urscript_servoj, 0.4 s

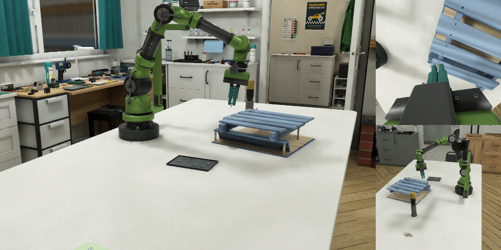R joints 10 22 30 99 -36 84 -110, 376 87 161, -13 -5 -99, 93 33 -14, 6. Camera 847 -1303 430, -42 88 -24, 90 43 0
servoj([0.1788, 0.3804, 0.5206, 1.7220, -0.6207, 1.4603, -1.9280])
rq_move(238)

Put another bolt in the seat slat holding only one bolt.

servoj([0.1441, 0.5437, 0.6079, 1.5996, -0.4580, 1.3557, -1.9651])
rq_move(255)
